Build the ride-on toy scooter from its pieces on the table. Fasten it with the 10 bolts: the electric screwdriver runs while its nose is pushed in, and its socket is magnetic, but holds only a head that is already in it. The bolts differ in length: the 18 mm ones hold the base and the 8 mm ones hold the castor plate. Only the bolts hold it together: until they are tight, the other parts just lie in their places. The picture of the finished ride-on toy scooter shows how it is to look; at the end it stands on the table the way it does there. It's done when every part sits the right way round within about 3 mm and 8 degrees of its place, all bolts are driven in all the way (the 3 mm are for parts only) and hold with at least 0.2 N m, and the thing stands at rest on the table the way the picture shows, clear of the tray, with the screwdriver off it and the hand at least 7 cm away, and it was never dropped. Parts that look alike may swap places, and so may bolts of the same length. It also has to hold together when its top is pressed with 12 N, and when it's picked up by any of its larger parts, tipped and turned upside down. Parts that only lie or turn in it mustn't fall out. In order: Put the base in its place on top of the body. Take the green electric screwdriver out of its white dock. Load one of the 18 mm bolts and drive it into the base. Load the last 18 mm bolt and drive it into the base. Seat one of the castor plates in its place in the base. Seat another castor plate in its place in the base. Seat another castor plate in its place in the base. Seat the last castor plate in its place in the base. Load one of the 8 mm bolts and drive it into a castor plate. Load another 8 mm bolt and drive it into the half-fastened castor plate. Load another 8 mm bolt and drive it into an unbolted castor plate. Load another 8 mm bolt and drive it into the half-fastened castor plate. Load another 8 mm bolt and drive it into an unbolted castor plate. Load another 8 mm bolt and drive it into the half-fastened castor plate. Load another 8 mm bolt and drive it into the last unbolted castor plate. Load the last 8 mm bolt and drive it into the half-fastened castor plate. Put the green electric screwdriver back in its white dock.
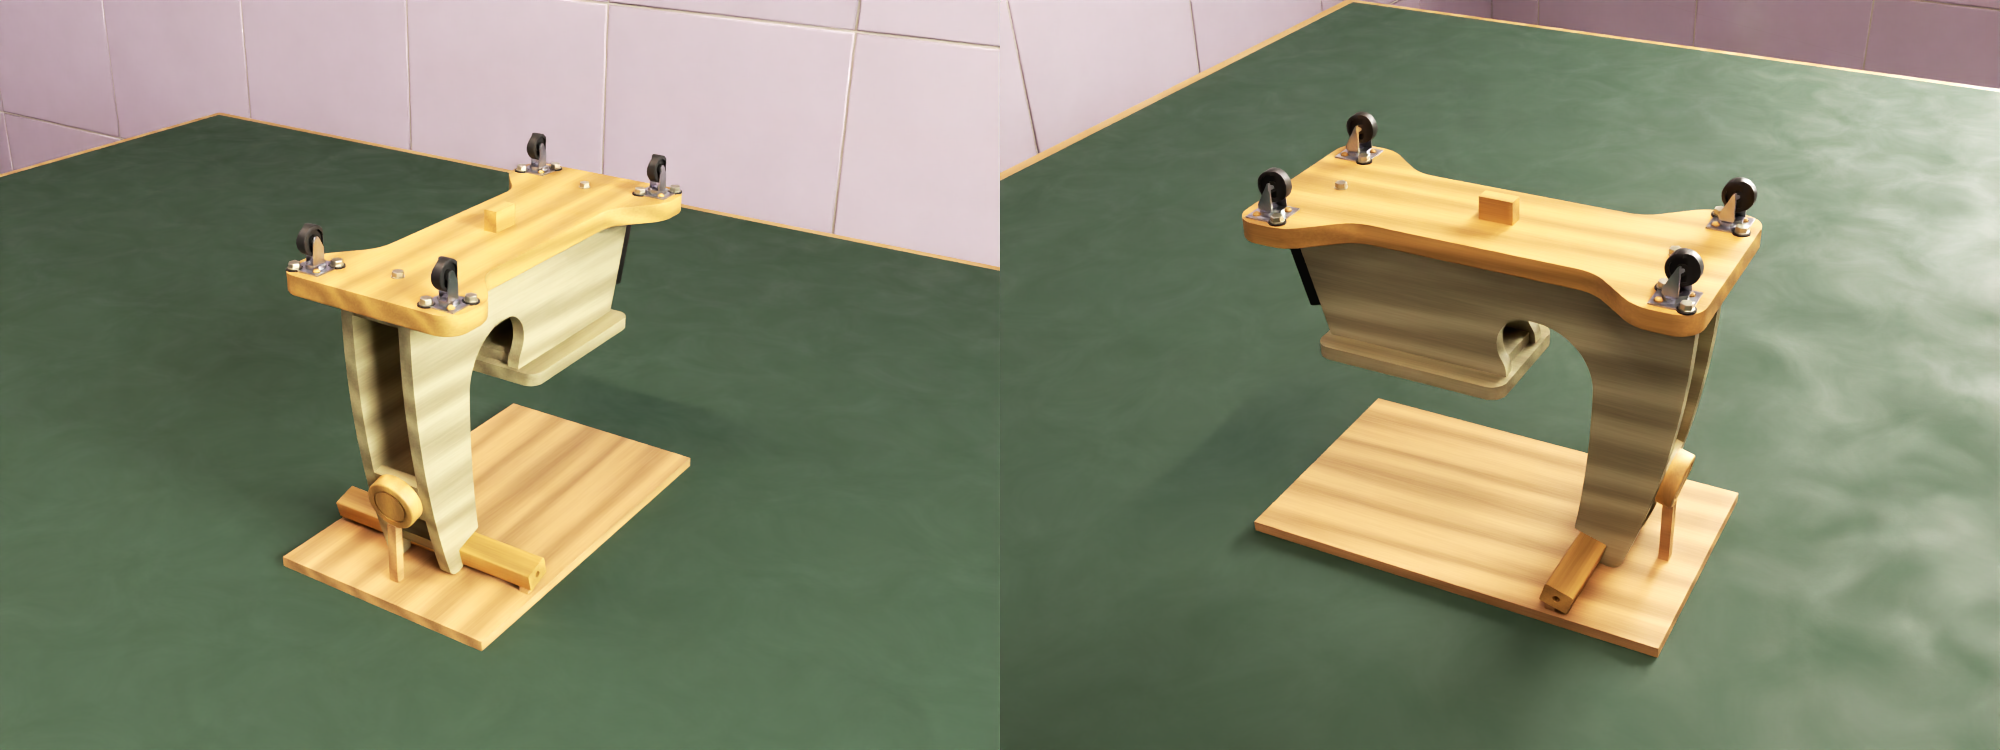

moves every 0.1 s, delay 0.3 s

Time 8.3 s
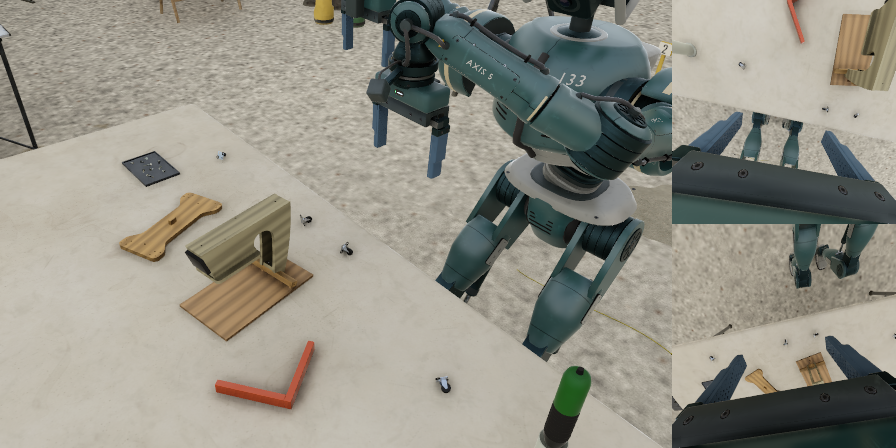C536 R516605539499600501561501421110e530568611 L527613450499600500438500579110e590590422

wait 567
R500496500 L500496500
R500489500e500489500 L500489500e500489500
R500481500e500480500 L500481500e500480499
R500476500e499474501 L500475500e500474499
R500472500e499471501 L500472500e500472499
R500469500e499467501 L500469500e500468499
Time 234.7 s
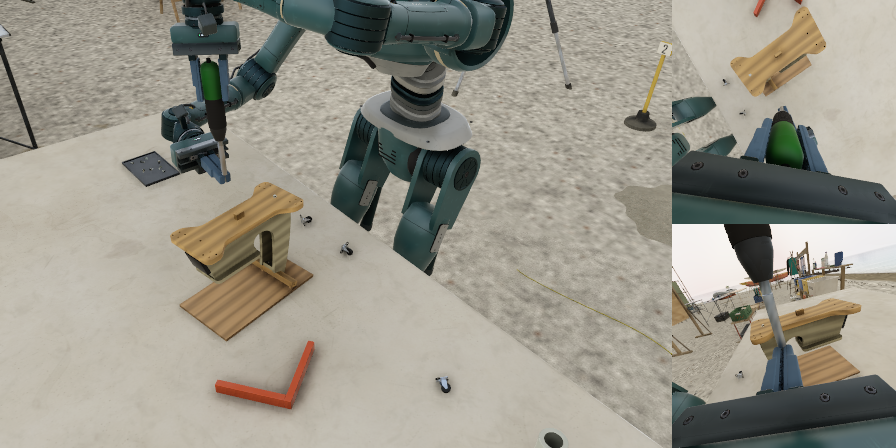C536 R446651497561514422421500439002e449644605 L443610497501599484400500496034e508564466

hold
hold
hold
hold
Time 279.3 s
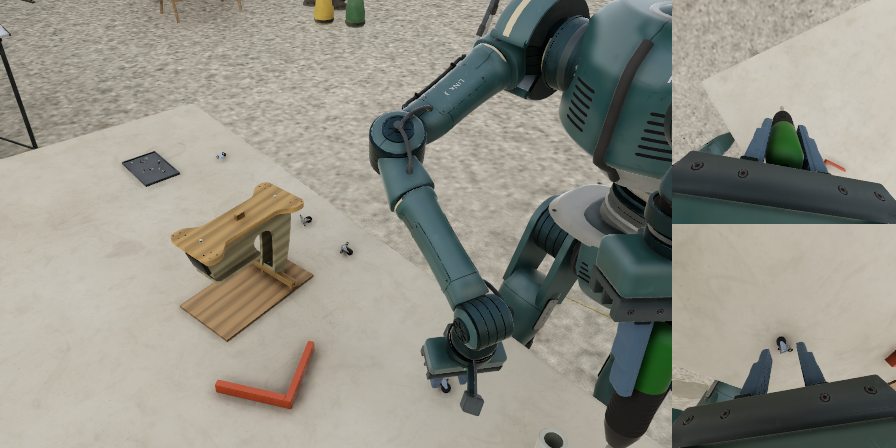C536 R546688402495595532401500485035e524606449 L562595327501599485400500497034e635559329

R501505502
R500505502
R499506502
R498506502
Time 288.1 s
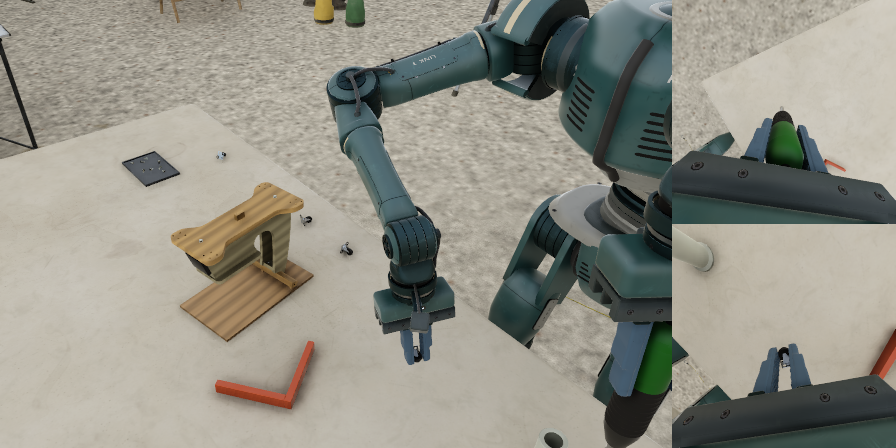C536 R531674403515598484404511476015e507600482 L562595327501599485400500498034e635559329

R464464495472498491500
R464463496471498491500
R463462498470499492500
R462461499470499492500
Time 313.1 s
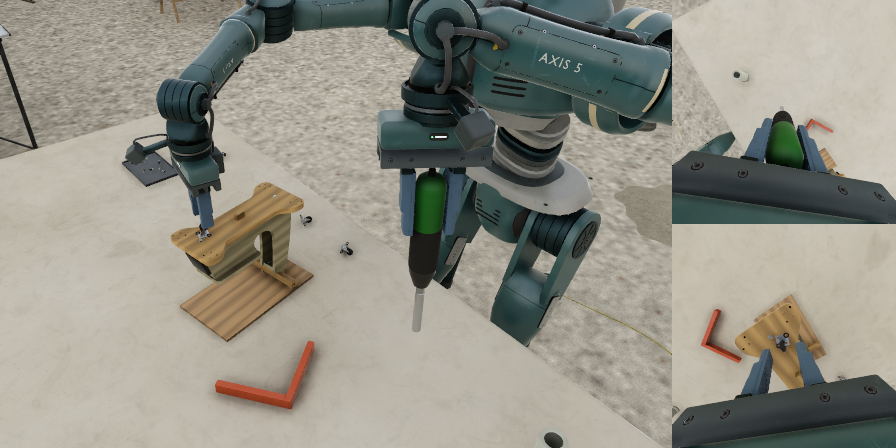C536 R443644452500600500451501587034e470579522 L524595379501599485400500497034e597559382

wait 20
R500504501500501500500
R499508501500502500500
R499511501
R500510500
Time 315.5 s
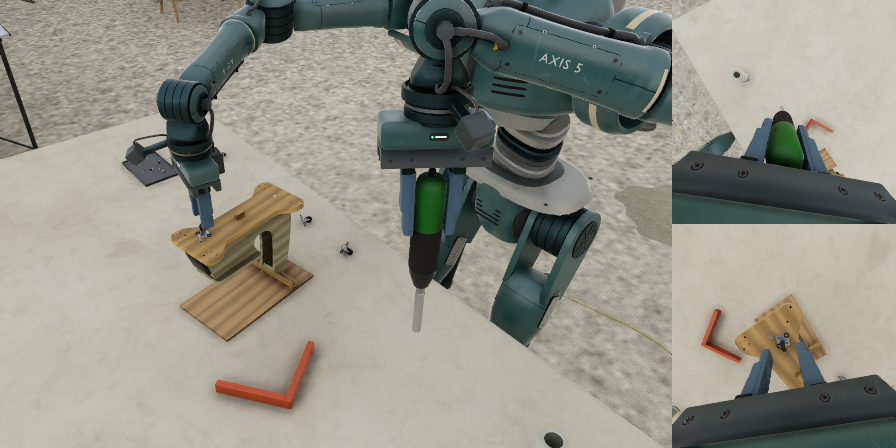C536 R443644452500600499451501587034e470579522 L524595379501599485400500497034e597559382

R500506500
R500502500
hold
hold
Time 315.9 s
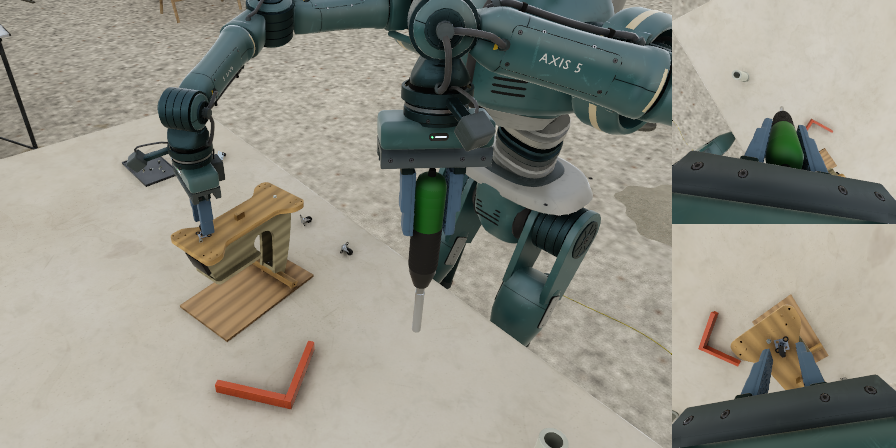C536 R443648452501600500453501588034e470581521 L524595379501599485400500497034e597559382

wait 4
R500500500500500500466
hold
hold
hold
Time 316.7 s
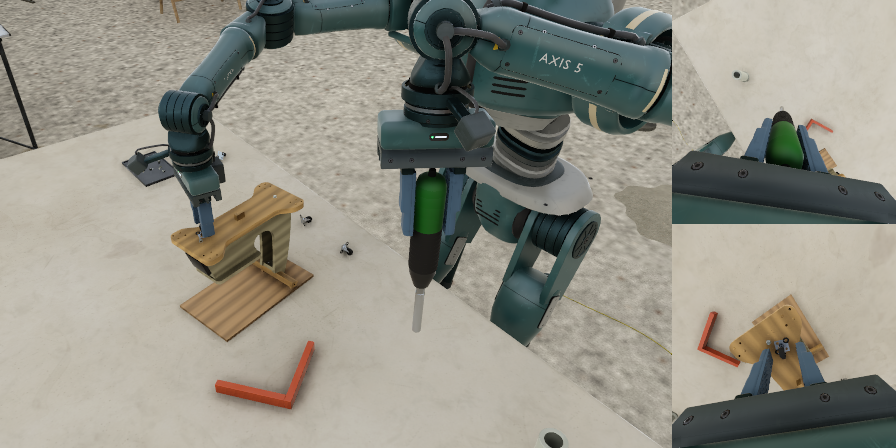C536 R443649452500600500453501588032e470581521 L524595379501599485400500497034e597559382

hold
hold
hold
hold
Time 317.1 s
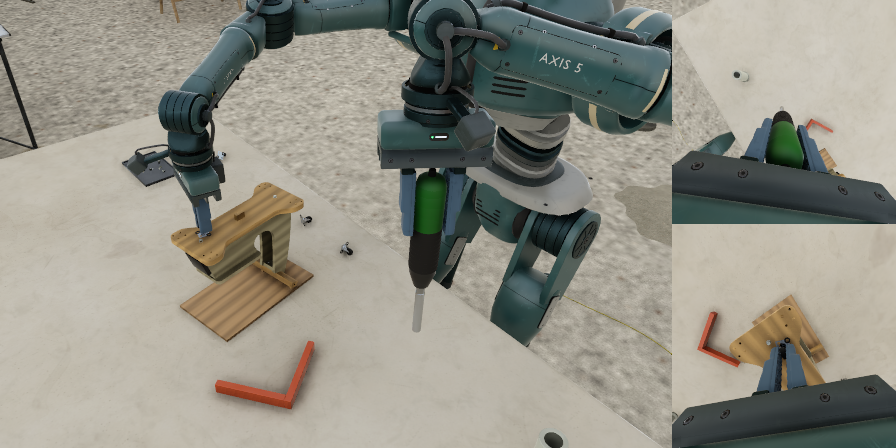C536 R443649452500600500453501588008e470581521 L524595379501599485400500497034e597559382

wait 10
R500496500500499500500
R501492499500498500500
R504490491500492500500
R508492480500485500500
R512495472500481500500
R513499470500480501500
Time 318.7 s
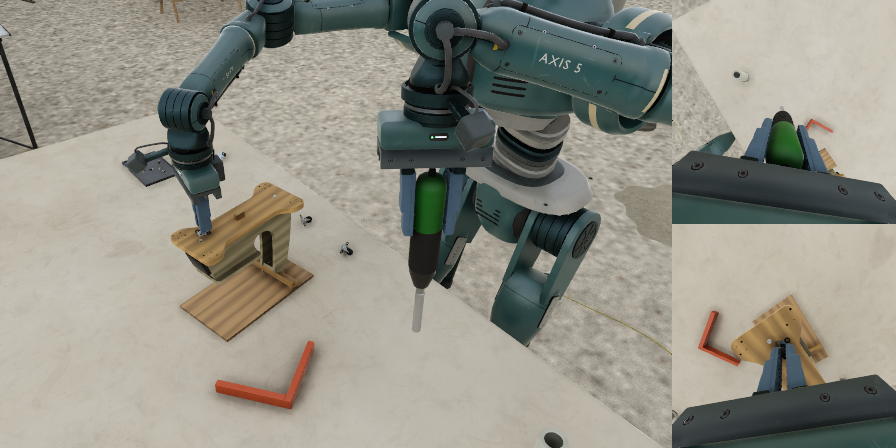C536 R443647452500600500450501587008e470580520 L524595379501599485400500497034e597559382

R510502477500484501500
R505504487500491500500
R502503495500496500500
hold
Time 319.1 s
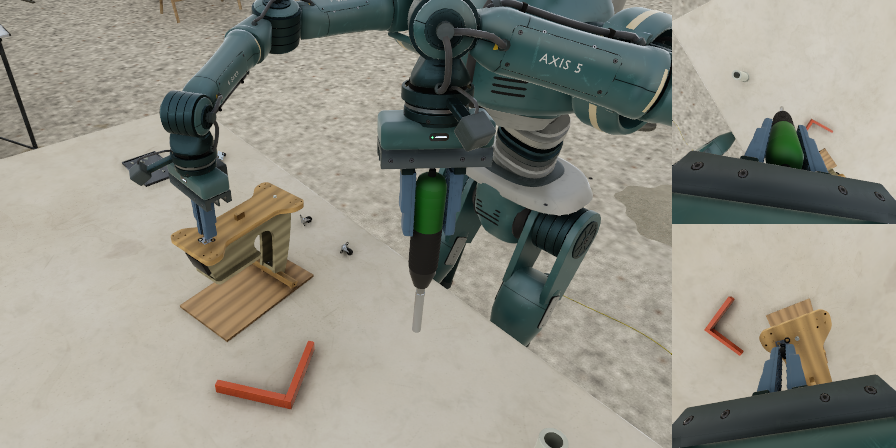C536 R447645441500600500431500572008e474580511 L524595379501599485400500497034e597559382

R500500500
hold
hold
hold
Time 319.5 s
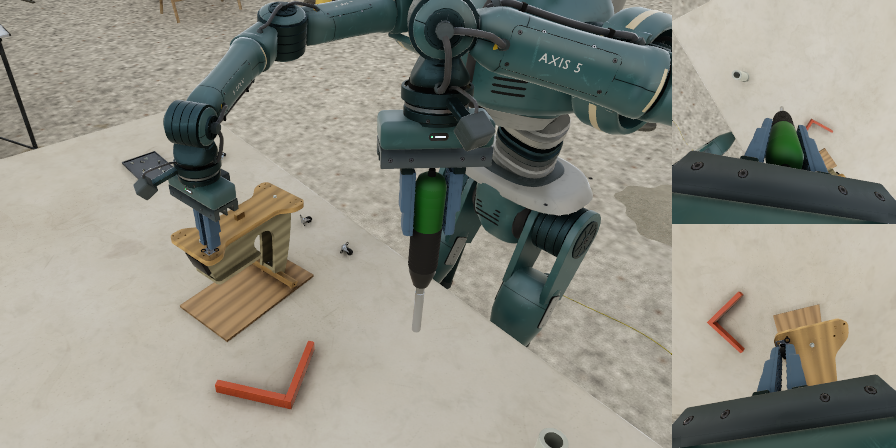C536 R449646438500600500425500566008e476582507 L524595379501599485400500497034e597559382

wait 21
R501503500
R501505500
R501505500
R500504500
R499503500
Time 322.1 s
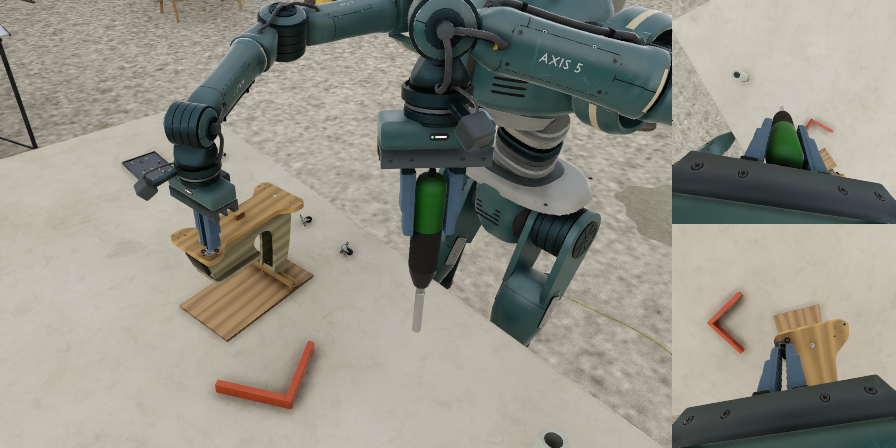C536 R449647438500600500425500566008e476582507 L524595379501599485400500497034e597559382

R499502501
R500502501
hold
R501501501
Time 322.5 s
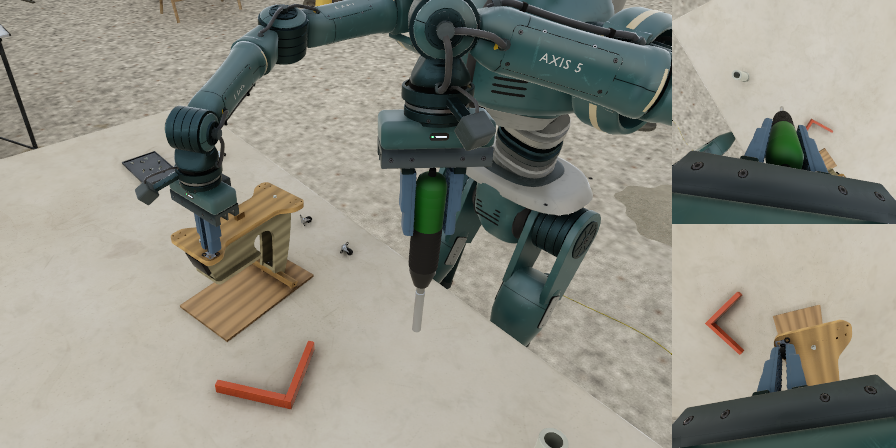C536 R449649438500600500425500566008e477583507 L524595379501599485400500497034e597559382

hold
hold
R501501500
hold
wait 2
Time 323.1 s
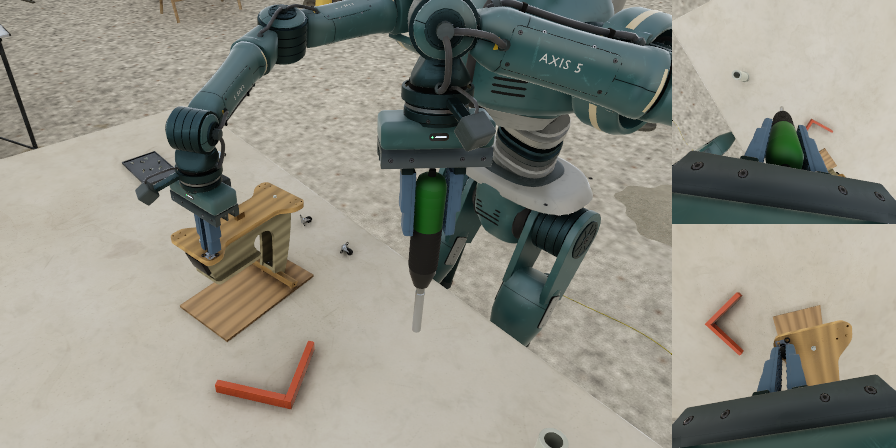C536 R449649438500600500425500566008e476583507 L524595379501599485400500497034e597559382

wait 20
R501501500500500499522
hold
hold
hold
hold
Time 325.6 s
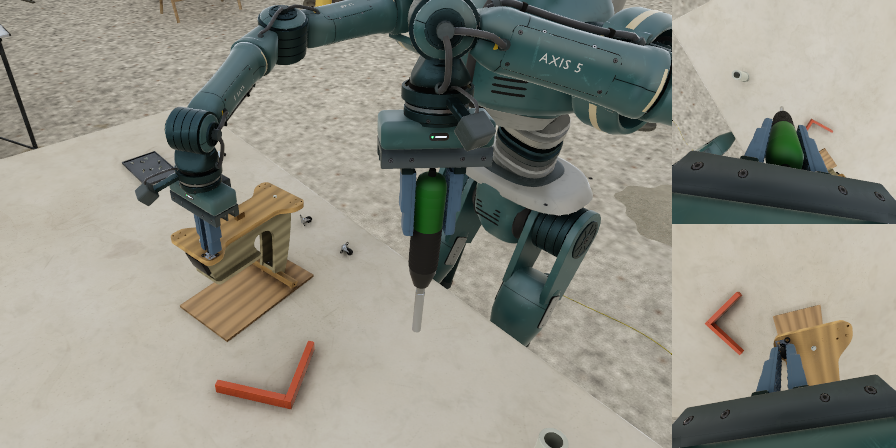C536 R449649438500600500425500566014e477583507 L524595379501599485400500497034e597559382

hold
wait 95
R500497500
R500491501
R500485506499503498500
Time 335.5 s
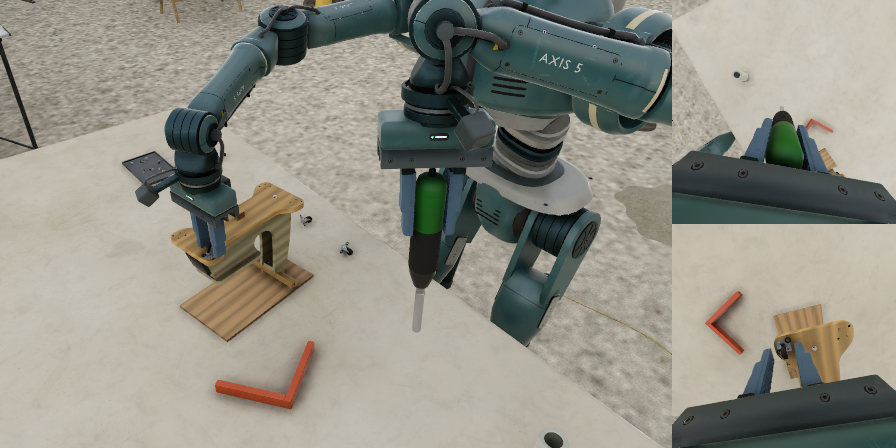C536 R449649438501600500425500566030e477583507 L524595379501599485400500497034e597559382

R498482517498510494500
R496484530497515489504
R494490542496519486500
R494495549496522485500e480499557
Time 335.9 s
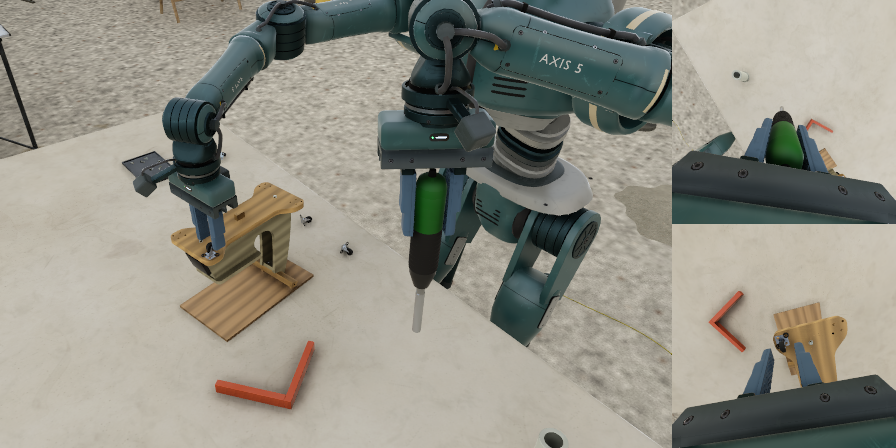C536 R449645439503600499427503568030e476581508 L524595379501599485400500497034e597559382

R494498551496522485497
R494499550497522485500
R495501550499523485500
R495499550499524486500
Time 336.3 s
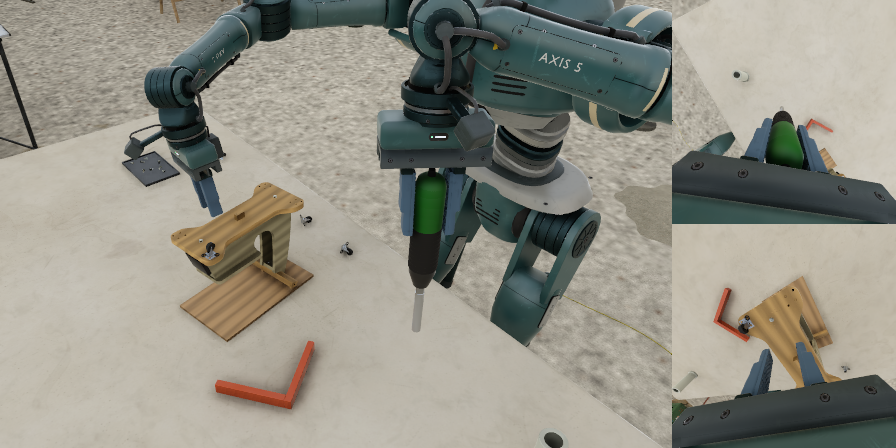C536 R447641457520597489452519586033e468580528 L524595379501599485400500497034e597559382

R494499553500524487500
R493499554501523488500
R491499553501523488505
R490498551502524488500
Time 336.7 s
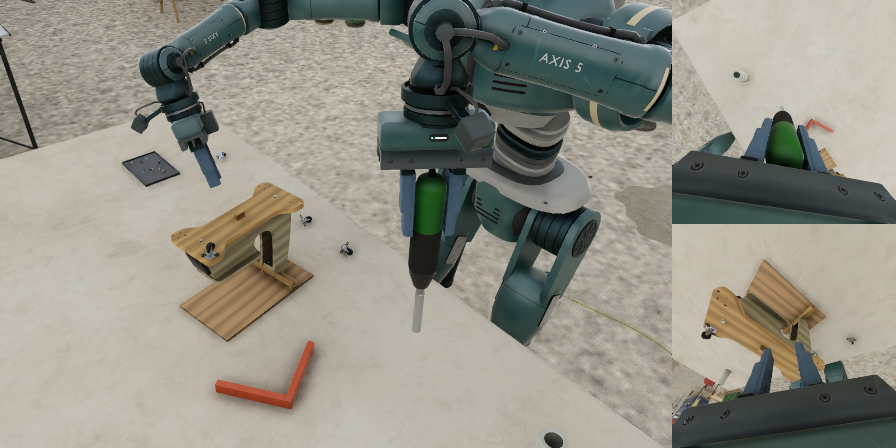C536 R445641479534591476489529595031e466582552 L524596379501599485400500497034e597558381

R490498550503524489500
R491498550503524490497
R492500550504524491500
R493501551504524491500
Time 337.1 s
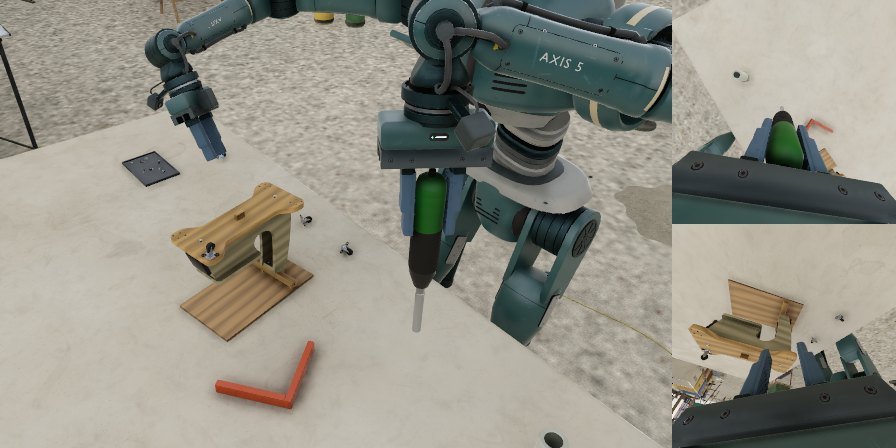C536 R441640501539585465528526593036e471583573 L524595379501599485400500497034e597558381

R492501552505523492500
R491501553505523493500
R490502553506523493500
R489502553506523494505
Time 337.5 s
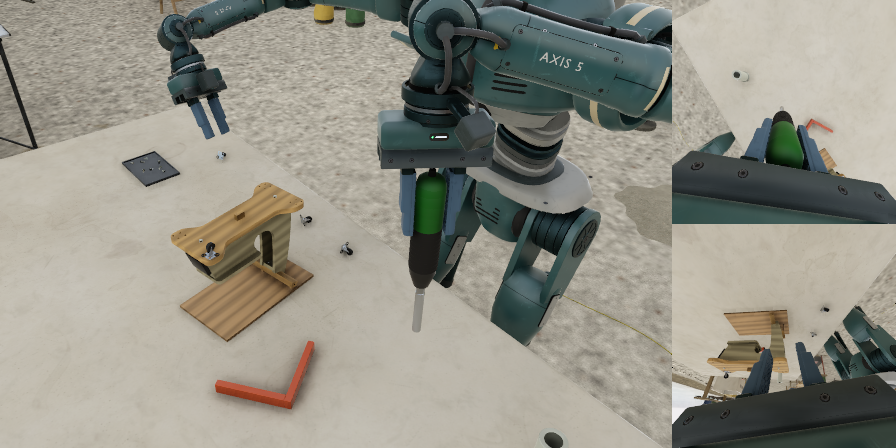C536 R438640523536582455562515577033e478583588 L524595379501599485400500497034e597558381

R489503552506523495500
R489507551506523495500
R488514549506523496500e513503513
R489521545507522497500
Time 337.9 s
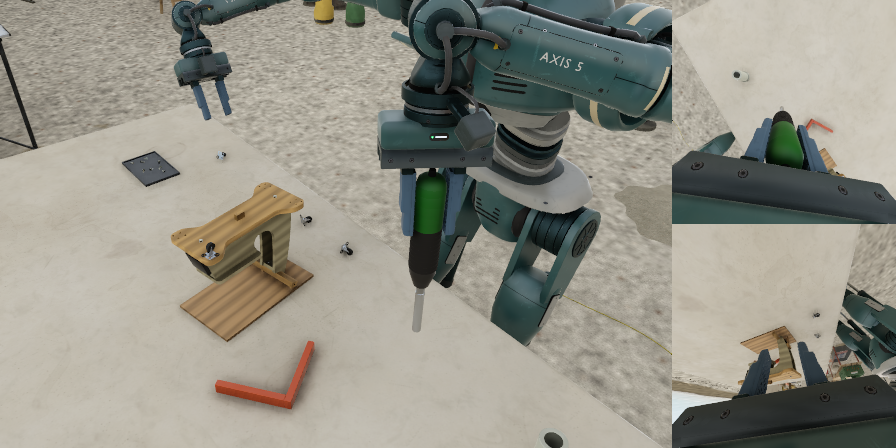C536 R434641546527583451585503552038e487582599 L524595379501599485400500497034e597558381

R490529540507521498500
R491534537507520499503
R492538536507520500500
R493539537507520501496
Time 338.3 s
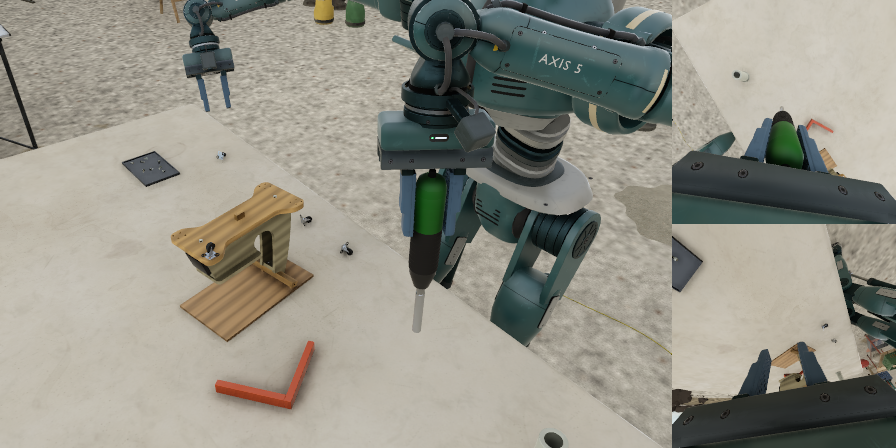C536 R430648567516586451598494521038e493582605 L524595379501599485400500497034e597559382

R492538540507520501500
R492537542507519501500
R493537541507518502500
R493537536507517503500
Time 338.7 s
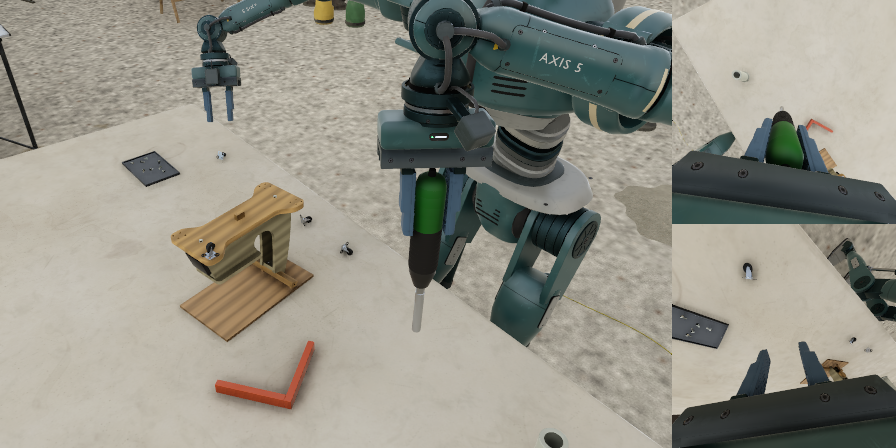C536 R427664583503590457599493491037e494583606 L524595379501599485400500497034e597559382

R492536528506515503500
R493532517504511503500e488512486
R496524506
R497513499
